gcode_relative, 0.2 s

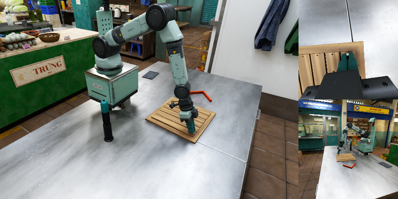R 537 -27 45, 35 1 -94, 2 -100 -1, 6. Camera 711 -725 649, -45 72 -53, 84 54 2

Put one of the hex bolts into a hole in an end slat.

G91 G1 X0.0 Y0.0 Z-1.8 A0.0 B0.0 C0.0 S0.1
